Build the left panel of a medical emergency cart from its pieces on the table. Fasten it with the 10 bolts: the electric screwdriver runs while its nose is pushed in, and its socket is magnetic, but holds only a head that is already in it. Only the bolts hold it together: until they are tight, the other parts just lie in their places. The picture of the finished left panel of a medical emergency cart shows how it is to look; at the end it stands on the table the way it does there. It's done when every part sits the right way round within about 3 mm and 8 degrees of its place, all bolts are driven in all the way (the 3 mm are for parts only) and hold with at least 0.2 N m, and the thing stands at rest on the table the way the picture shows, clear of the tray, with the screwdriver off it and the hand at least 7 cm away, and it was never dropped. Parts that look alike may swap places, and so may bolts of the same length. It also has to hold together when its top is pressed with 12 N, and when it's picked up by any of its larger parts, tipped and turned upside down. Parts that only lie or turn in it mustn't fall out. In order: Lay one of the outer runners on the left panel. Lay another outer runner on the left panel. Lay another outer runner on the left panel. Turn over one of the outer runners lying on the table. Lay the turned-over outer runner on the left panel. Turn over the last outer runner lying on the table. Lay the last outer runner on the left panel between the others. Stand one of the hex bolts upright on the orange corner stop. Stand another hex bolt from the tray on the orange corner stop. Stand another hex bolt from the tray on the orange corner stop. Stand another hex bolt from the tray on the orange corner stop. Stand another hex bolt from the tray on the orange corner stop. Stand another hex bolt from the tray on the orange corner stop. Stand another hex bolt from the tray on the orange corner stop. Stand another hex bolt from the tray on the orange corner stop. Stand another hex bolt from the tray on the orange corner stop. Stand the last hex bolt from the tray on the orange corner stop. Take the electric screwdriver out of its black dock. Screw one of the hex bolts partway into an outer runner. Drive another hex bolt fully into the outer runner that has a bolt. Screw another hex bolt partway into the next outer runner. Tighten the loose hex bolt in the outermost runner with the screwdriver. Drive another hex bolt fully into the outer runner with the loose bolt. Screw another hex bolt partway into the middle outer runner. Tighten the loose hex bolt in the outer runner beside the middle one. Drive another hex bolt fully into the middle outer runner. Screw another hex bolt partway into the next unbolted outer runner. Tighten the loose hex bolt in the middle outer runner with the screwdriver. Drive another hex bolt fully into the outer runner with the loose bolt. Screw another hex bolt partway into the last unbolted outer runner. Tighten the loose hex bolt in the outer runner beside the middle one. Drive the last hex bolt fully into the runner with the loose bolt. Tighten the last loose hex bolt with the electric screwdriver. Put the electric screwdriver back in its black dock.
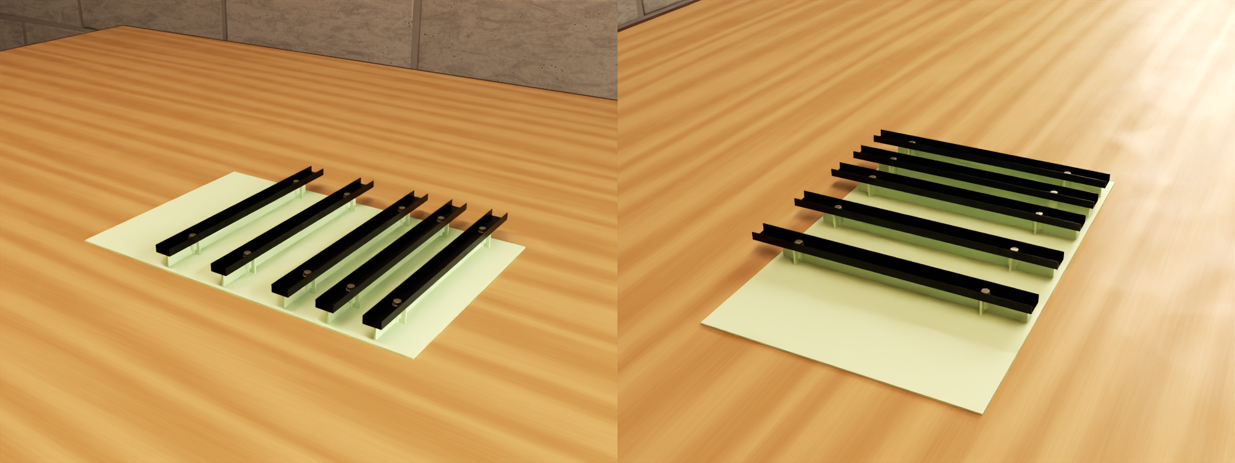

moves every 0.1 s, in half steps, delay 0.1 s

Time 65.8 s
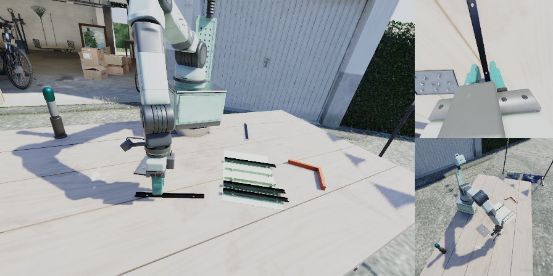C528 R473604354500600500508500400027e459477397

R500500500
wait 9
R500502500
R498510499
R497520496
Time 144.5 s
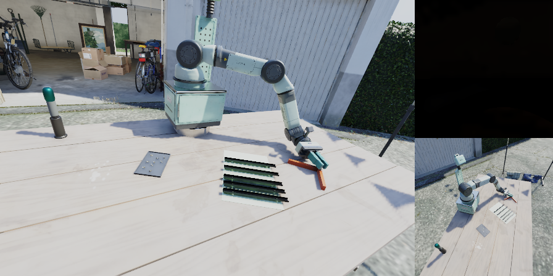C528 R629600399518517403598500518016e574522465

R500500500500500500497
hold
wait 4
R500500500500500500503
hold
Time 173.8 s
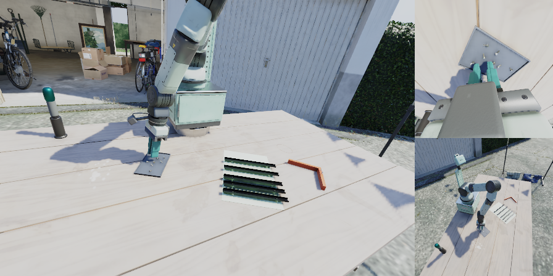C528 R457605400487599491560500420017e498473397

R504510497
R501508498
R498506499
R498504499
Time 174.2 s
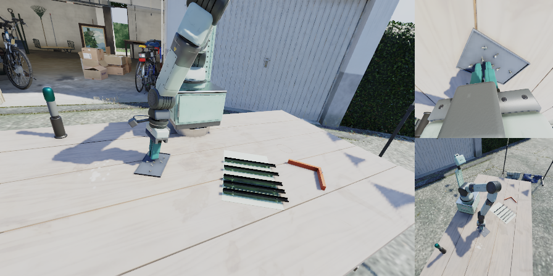C528 R458607399487599491560500420010e499475396

hold
hold
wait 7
R500504500
R502510501
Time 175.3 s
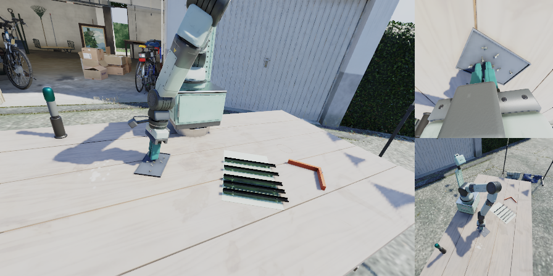C528 R457608399487599491560500420010e499476396

R502508501
R500504500
hold
hold
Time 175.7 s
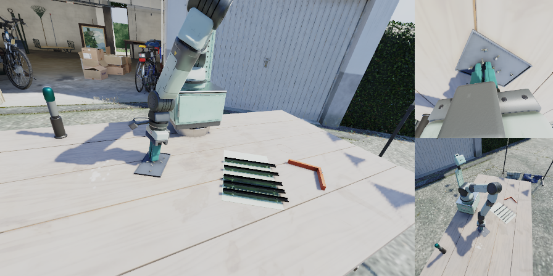C528 R457609399487599491560500420010e499477395

hold
hold
hold
hold
hold
hold
R502500501
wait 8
R500500500500500500497
hold
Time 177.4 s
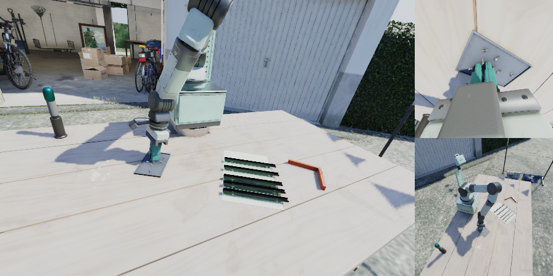C528 R458609399487599491560500420010e499477395

hold
hold
R500500500500500500497
hold
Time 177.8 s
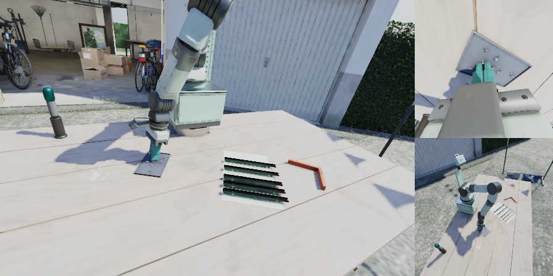C528 R458609399487599491560500420005e499477395

hold
R500500500500500500507
hold
hold
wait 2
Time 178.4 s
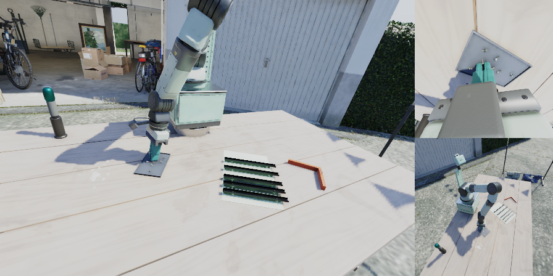C528 R458609399487599491560500420006e499477395

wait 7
R501484498
R502464496504496502500
R518456482513486511500
R539462466522472522500
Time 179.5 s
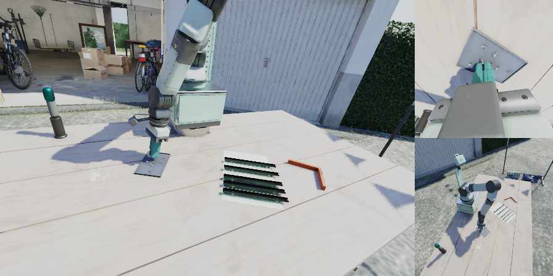C528 R458604399486599493562503421006e498472397

R560468452521466530500
R575474444513466533500
R586482449504470531500
R586486458499472529500
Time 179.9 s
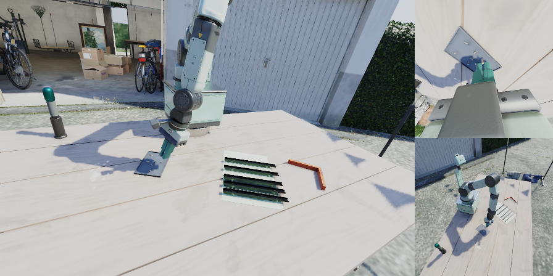C528 R473597388465594499575528440006e503463404

R588490463494472526500
R592492463488474523500
R596492470485476521500
R599490476483476521500
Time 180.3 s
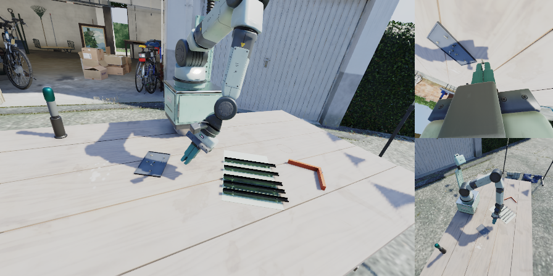C528 R495595379448584483580540455006e531468414

R597490484482476518500
R602492488479476514500
R602494493477476511500
R606492497476478508500
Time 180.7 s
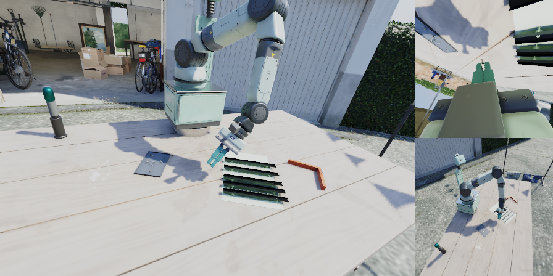C528 R518593376444573461582544463006e549474428

R604492507477478506500
R602494515475478505500
R606496522474478503500e558536589
R604498525475478501500
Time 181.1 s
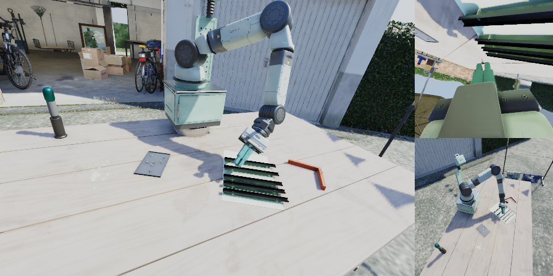C528 R541591379449561439586541469006e562481446

R600498528474478498500
R600498532473478496500
R599500538472478493500
R593504542473478491500
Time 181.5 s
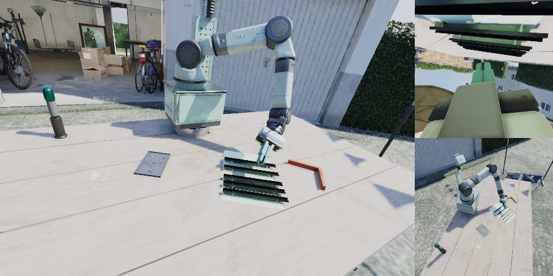C528 R563591386463548421592532477006e570489464

R592504548474478489500
R596502555475476487500
R588502557475476483500
R586504565474476480500
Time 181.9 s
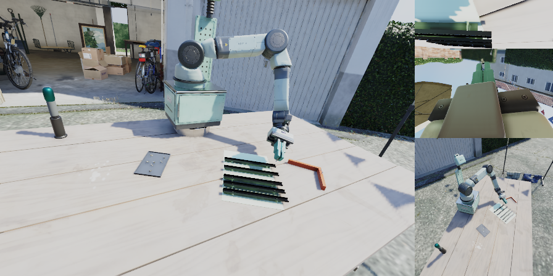C528 R581592396479536409597522486006e573496477

R580506564474478480500
R573508564477476479500
R563512556480480481500
R552516548487486487500
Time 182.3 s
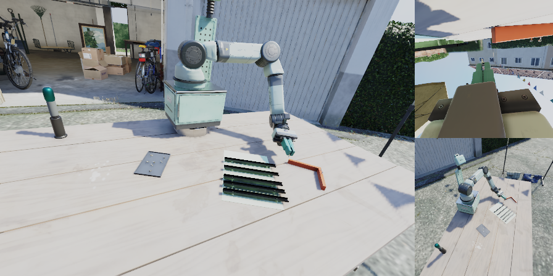C528 R598593410500520402600505501006e573508495

R537520534493492492500
R521522517
R509522504
R504516497
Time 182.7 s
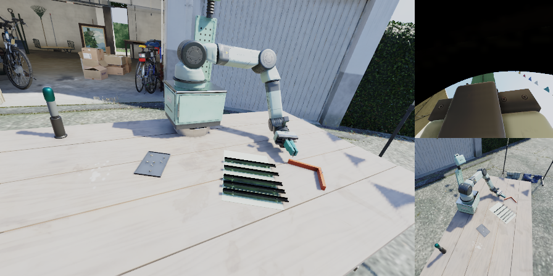C528 R605598416505515401600500505006e572516499

R500510496
R499506497
R499504497
hold
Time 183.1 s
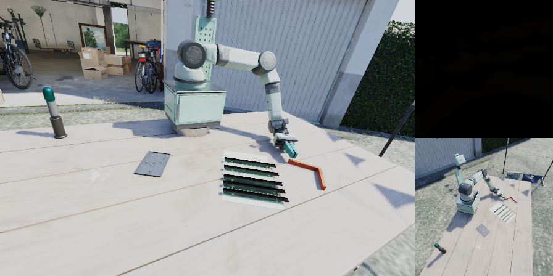C528 R605600415505516401600500505006e573519499

hold
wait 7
R500500500500500500514
R500500500500500500506
hold
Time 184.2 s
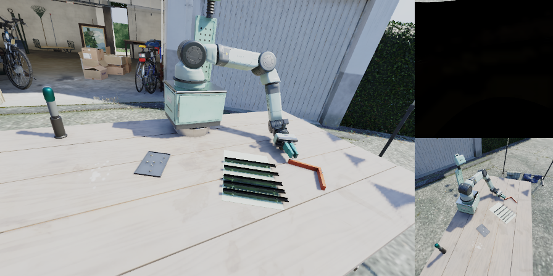C528 R605600415505516401600500505019e573519498

R500500500500500500497
hold
hold
R500500500500500500497
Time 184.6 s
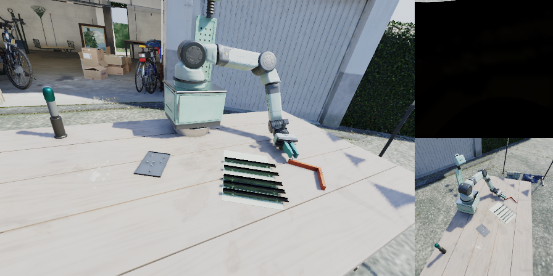C528 R605600415505516401600500505017e573519498

R500500500500500500497
hold
hold
hold
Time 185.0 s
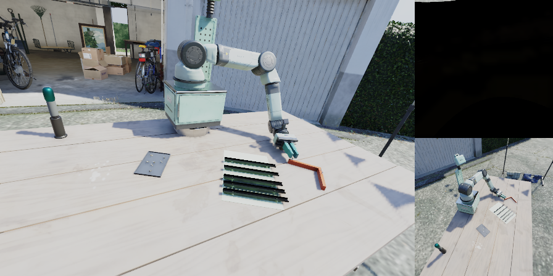C528 R605600415505516401600500505013e573519498

hold
hold
R500500500500500500503
hold
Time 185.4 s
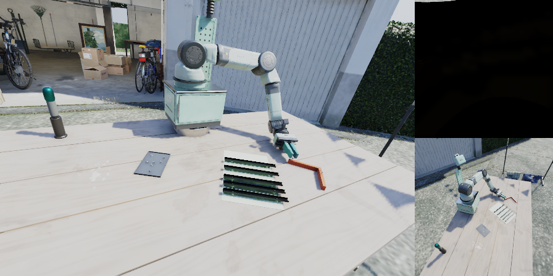C528 R605600415505516401600500505013e573519498

R500500500500500500497
hold
R500500500500500500497
hold
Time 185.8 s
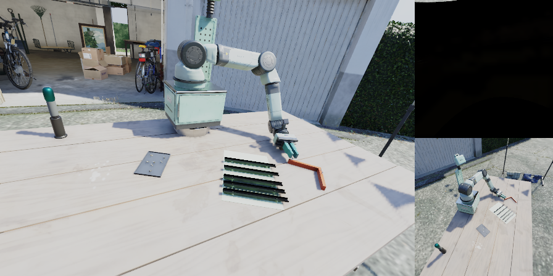C528 R605600415505516401600500505011e573519498

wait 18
R500492504
R499474511
R490460506502512496506
R478460491507538490500
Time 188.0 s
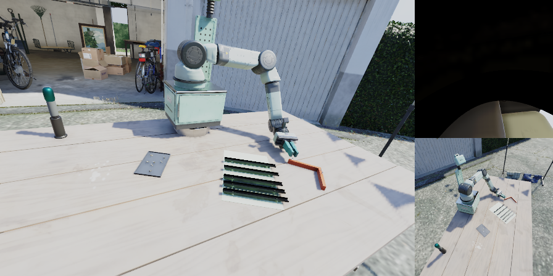C528 R605596416504516401600500504011e572514499

R462466472512560486500
R450472462513570484500
R440478454511572483500
R436484450509568482500
